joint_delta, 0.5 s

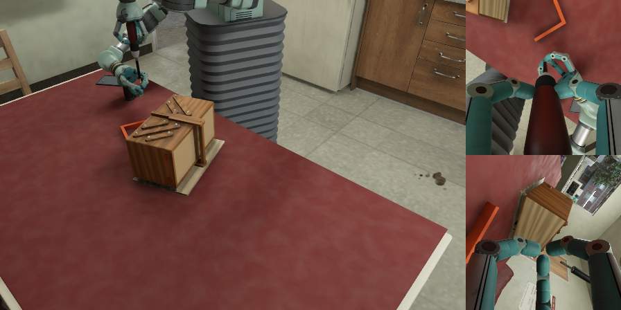R joints 56 5 -77 49 -61 80 55, 467 162 128, -39 90 -20, -8 18 98, 9, tips 0 -13 133, 11 6 133, -11 6 133. L joints 104 37 -92 108 -116 114 40, 464 161 315, 0 2 -100, 100 10 0, 25, tips 0 22 132, 18 -9 131, -17 -8 131. Torso joints 399. Base. Camera 634 1547 835, -29 -74 -61, -93 37 -1

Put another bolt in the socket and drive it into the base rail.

R541547467546475504569501t500501500i499500500m500500500 L538555479496501519433485t500484489i482514484m514509490 B500500500
